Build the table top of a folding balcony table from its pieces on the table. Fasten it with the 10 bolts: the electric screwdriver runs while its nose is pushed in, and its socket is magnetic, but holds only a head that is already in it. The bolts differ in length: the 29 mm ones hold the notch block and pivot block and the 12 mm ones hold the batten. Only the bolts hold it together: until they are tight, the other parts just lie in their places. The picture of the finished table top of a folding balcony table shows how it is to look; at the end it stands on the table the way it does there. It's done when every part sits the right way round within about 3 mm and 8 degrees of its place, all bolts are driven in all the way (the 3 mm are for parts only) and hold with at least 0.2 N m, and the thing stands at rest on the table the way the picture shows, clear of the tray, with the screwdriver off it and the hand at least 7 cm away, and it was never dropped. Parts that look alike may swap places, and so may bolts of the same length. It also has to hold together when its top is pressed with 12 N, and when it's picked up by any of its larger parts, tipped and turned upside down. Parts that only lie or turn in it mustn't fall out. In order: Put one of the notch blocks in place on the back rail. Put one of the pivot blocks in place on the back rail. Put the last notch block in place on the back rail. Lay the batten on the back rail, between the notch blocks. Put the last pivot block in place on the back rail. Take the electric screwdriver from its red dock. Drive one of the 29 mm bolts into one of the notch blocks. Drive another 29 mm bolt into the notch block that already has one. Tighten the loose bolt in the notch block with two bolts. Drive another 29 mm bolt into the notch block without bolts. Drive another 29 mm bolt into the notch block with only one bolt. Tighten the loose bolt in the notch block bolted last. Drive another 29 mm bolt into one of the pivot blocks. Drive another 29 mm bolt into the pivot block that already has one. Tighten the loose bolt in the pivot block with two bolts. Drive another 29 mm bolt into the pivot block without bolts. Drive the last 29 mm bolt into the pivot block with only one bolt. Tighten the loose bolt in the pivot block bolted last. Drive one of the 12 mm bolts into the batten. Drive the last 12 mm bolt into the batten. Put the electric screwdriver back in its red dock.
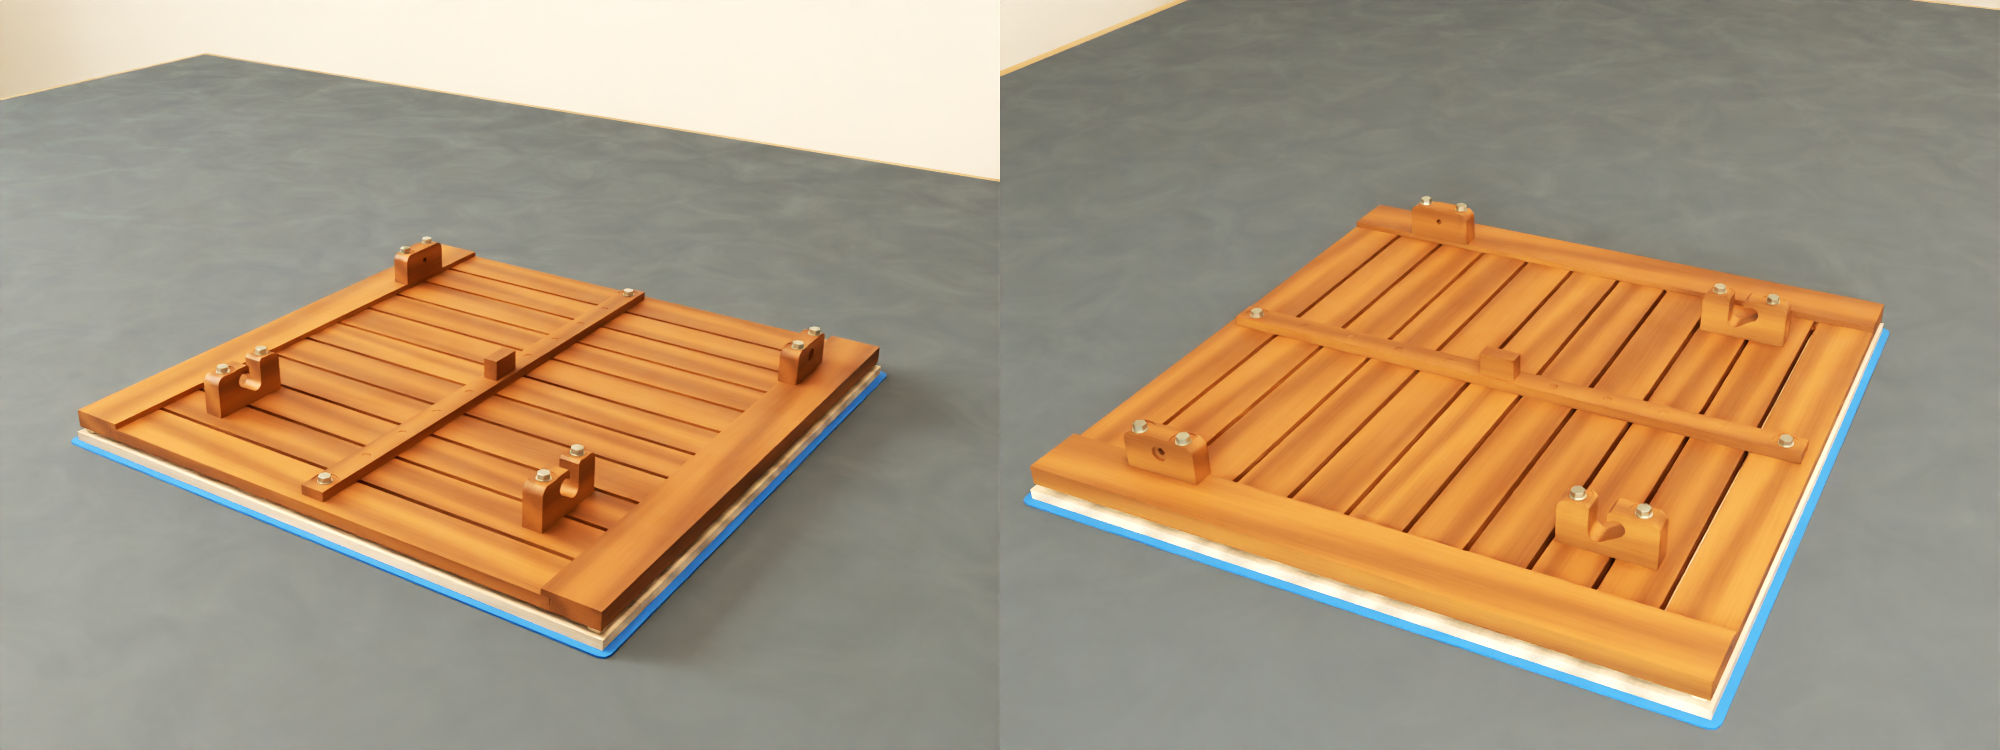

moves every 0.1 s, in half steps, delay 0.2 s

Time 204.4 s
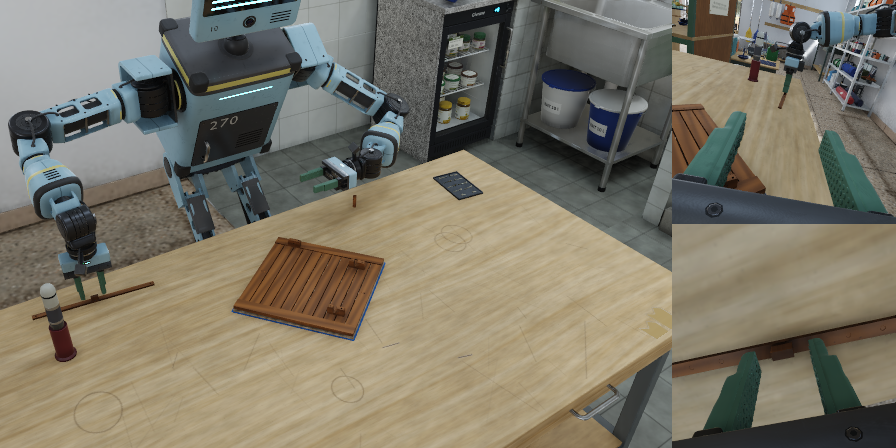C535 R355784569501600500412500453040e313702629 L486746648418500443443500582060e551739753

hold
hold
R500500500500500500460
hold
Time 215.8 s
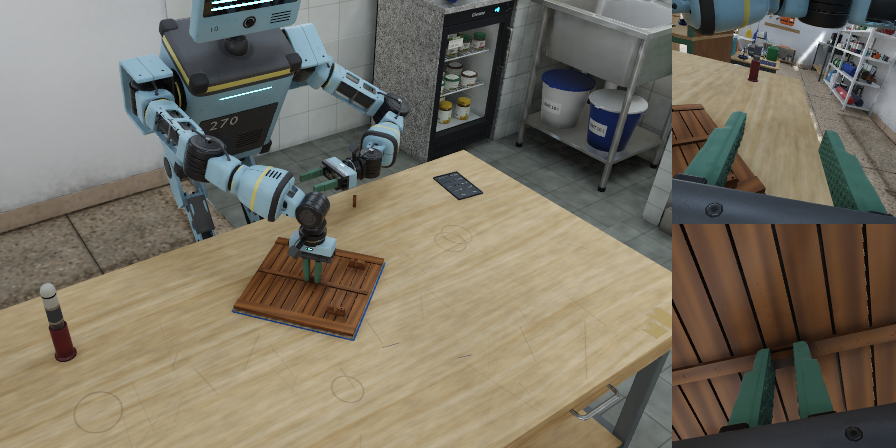C535 R492782587500600500405500530017e423710618 L486745648418500443443500582060e551740753

hold
hold
R503504497
R501504499
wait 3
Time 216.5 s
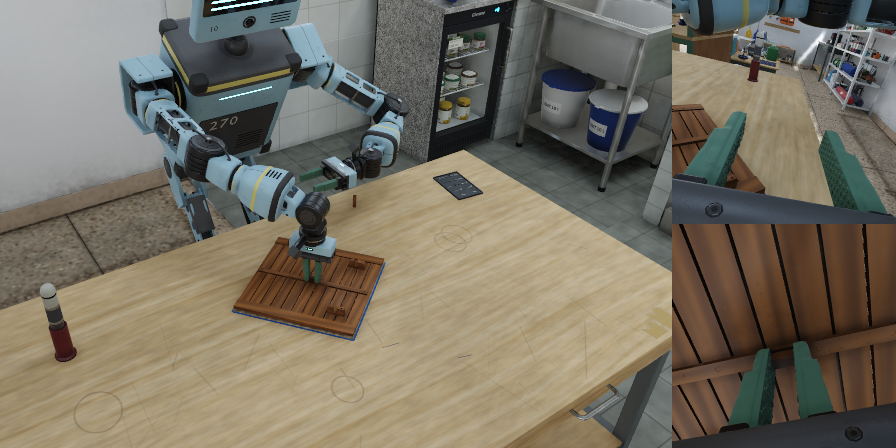C535 R492782587500600500405500530017e423710618 L486745648418500443443500582060e551740753

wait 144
R501504499499500499515 L504502502504500499472
R501504499499500499513 L508504506512500495500
R501500499500500500500 L513510515523498490500
R501492501 L523516525536498484500
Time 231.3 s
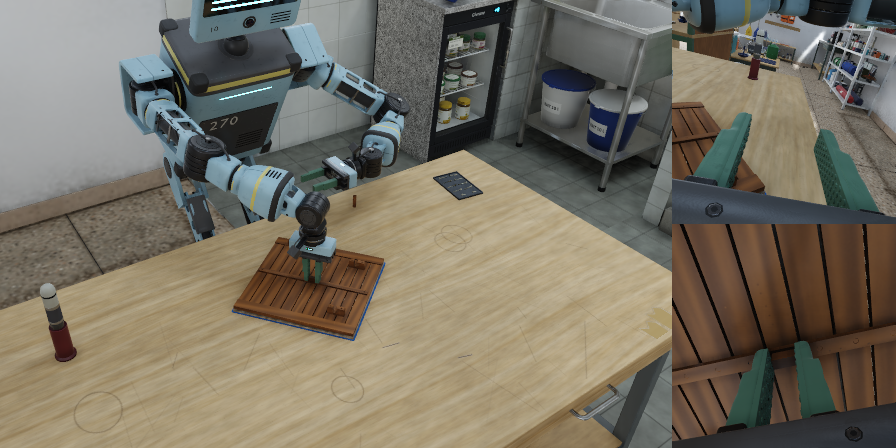C535 R492782587500600499405500530030e423710618 L487746648418504443443498582037e553737753

R501478501 L532522536548496479500
R499466499 L538524539554492473500
R497456497 L540524542555488472500
R499452499 L540522545555484472500
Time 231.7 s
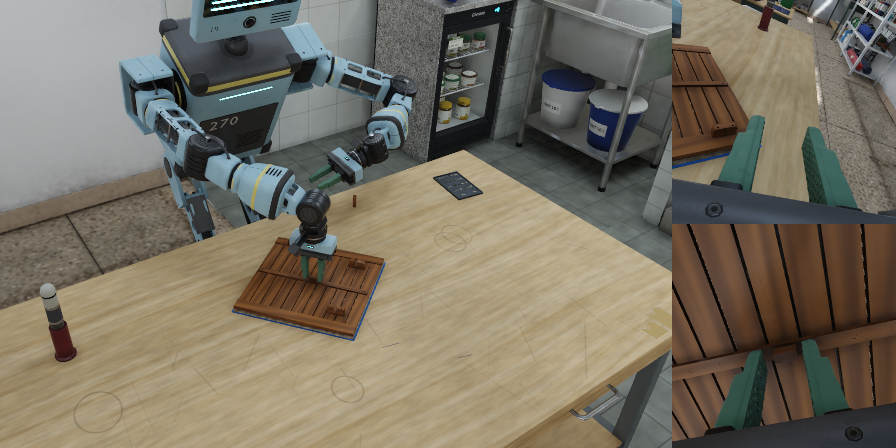C535 R492778587500600500405500530030e422708617 L493750655423534447438480576032e559719757

R500458500 L543522548555482472500
R501470501 L544522546554478470500
R501484501 L544522546551476467500e501438499
L544520546549474467500
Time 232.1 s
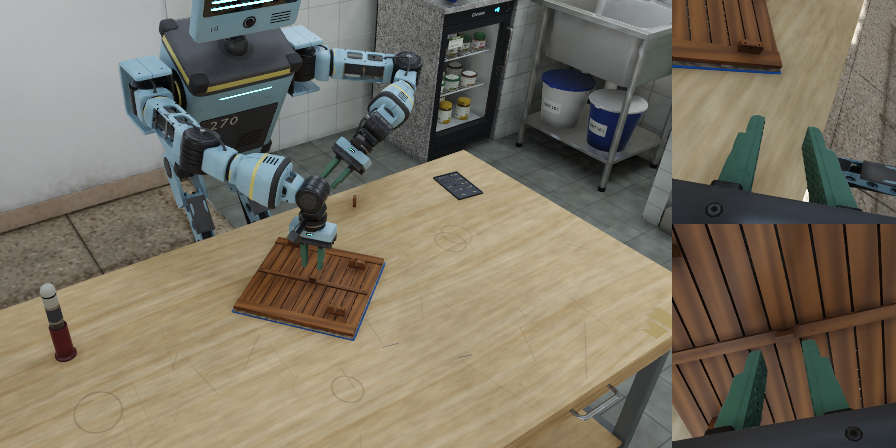C535 R492769587500600499405500530030e421703616 L502755665440569458424468556032e562702759

L544518546547472466500
L546520548546470464500
R500498500 L544516546542470463500e497462473
Re495502494 L546514545539470462500
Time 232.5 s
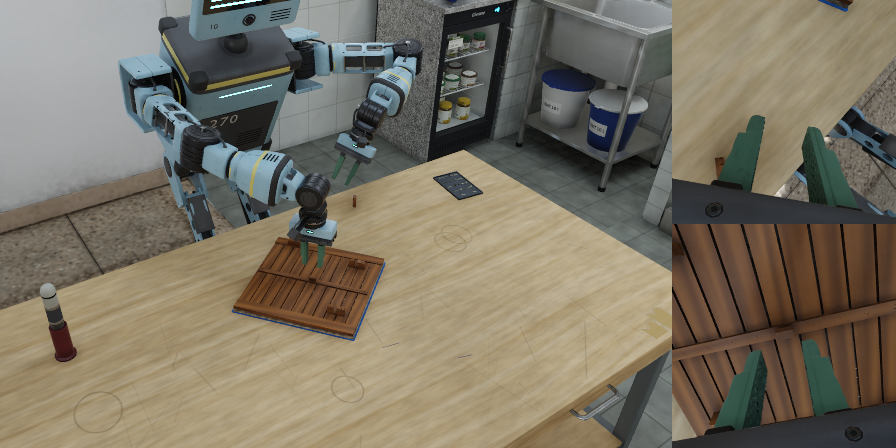C535 R492769587500600500405500530030e421702617 L512759675468592476407475527032e561693757

L542518541533472465500e495474464
L532526533527478470500
L522528518517486480500
L509544513510492491500
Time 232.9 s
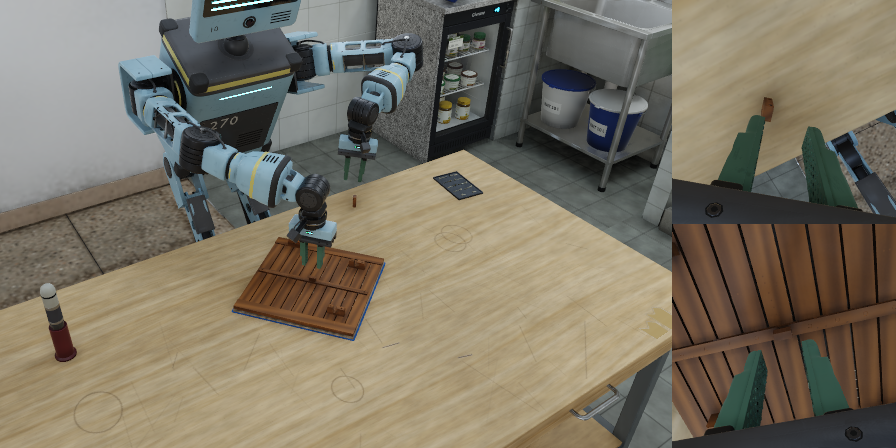C535 R492767587500600499405500530030e421701616 L521763684496600496400496503032e560687751

L505538506
L501528501
L499516501
L499508501
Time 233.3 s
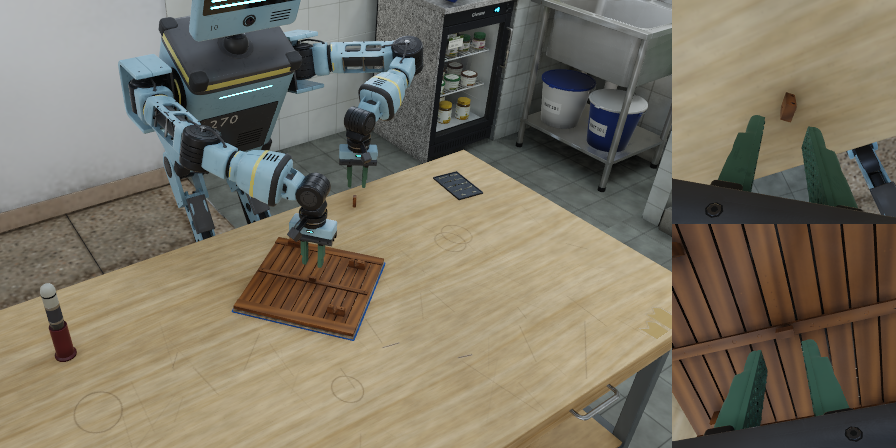C535 R492768587500600500405500530030e421702616 L523771685500600500400500500032e561690748

hold
hold
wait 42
L500504500500502500500
L499510499500506500500
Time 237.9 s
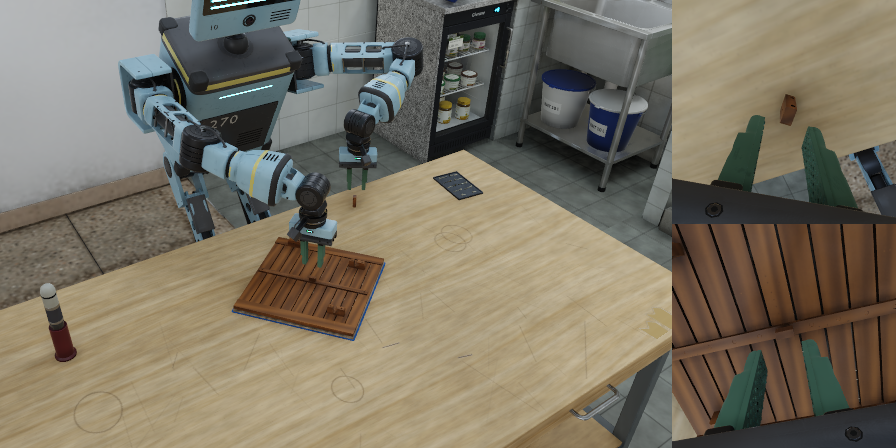C535 R492768587500600500405500530030e421702616 L523772686500600500400500500032e561691748

L497518497500510500500
L496524498500512500500e499504487
L497530500500510500500
L500530500500508500500
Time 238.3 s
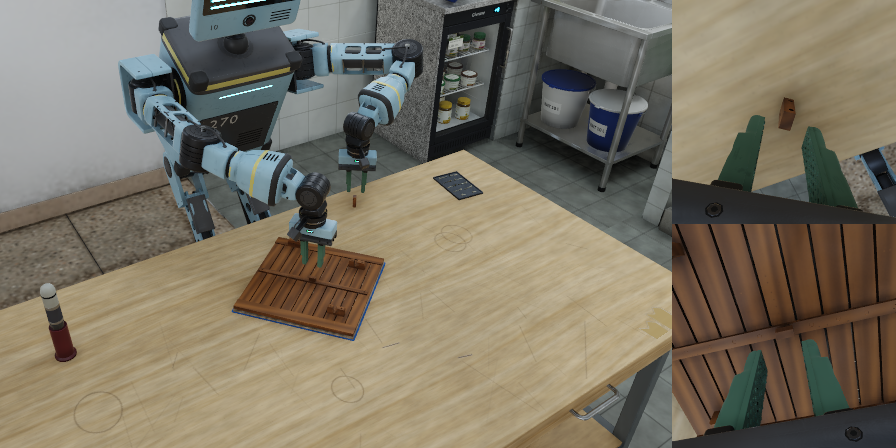C535 R492768587500600500405500530030e421702616 L522776685500600500400500506032e560692746

L500524500
L499518501
L499510501
hold
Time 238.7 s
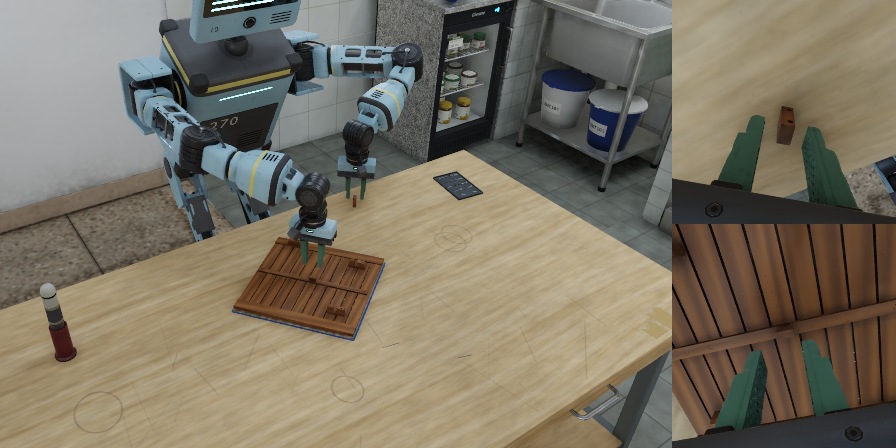C535 R492768587500600500405500530030e421702616 L522781685500600500400500510032e561694744

hold
L500500500500500500468
hold
hold
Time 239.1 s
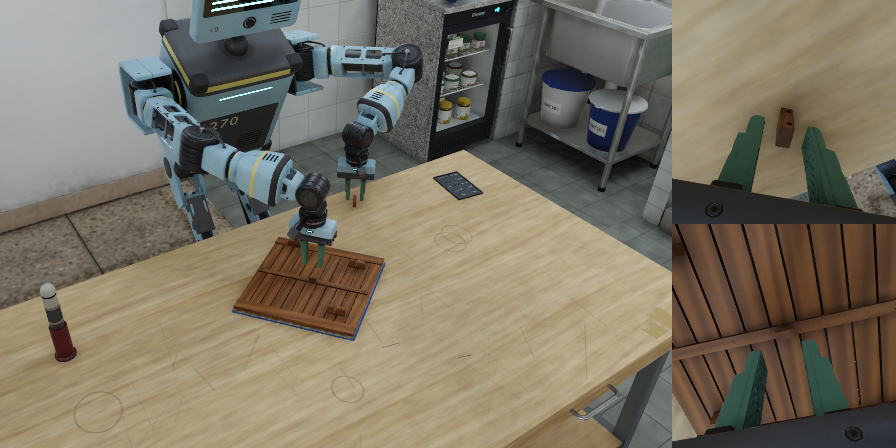C535 R492768587500600500405500530030e421702616 L522781685500600500400500510028e561694744

hold
hold
hold
hold
hold
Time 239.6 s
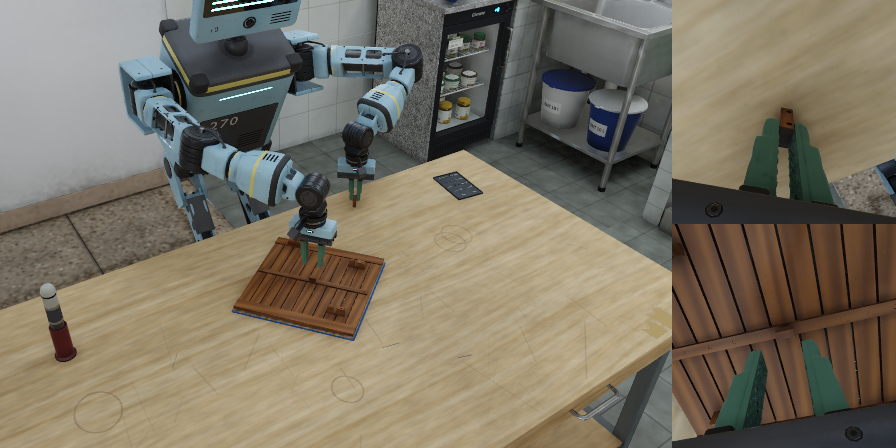C535 R492768587500600500405500530030e421702616 L522781685500600500400500510010e561694744

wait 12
R500494503500502500503 L499494499
R498484510500504500500 L496482496
R496466520500506500495 L489462491499494501500
R493448531500510500500 L484440485495486507500
R491430541500514500500 L479430479493476517500e499474520
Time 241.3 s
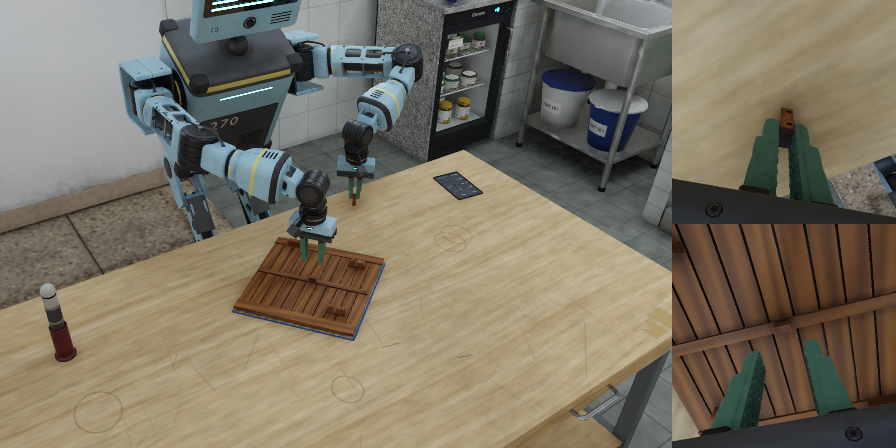C535 R492765589500600500405500533033e419700615 L521777684499600500400499508010e560693744

R486418547500518500500e470448487 L470430470489462526500
R487414552501518499500 L464436465487450533500e501488526
R483426559501518501500 L459442467489446539500
R488408556500518500500 L460434461489446542500
